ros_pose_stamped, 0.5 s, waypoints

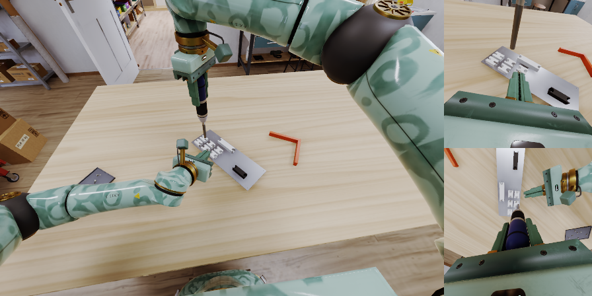R 568 5 267, 1 0 -100, -83 56 -1, 33. L 517 7 71, 78 -42 -46, -48 -88 0, 2. Base. Camera 179 -9 519, 62 -8 -78, -12 -99 0
right_pose: {position: {x: 0.5683, y: 0.0053, z: 0.2667}, orientation: {x: -0.471, y: 0.882, z: -0.005, w: 0.005}}
right_gripper: {position: 0.0330}
left_pose: {position: {x: 0.5174, y: 0.0067, z: 0.0715}, orientation: {x: 0.829, y: -0.210, z: 0.503, w: 0.127}}
left_gripper: {position: 0.0018}
base: {forward: 0.0000, left: 0.0000, turn_left: 0.000}

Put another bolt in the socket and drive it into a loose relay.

right_pose: {position: {x: 0.5227, y: 0.0151, z: 0.2596}, orientation: {x: -0.472, y: 0.882, z: -0.003, w: 0.001}}
right_gripper: {position: 0.0230}
left_pose: {position: {x: 0.5038, y: 0.0175, z: 0.0756}, orientation: {x: 0.812, y: -0.205, z: 0.529, w: 0.135}}
left_gripper: {position: 0.0004}
base: {forward: 0.0000, left: 0.0002, turn_left: 0.000}
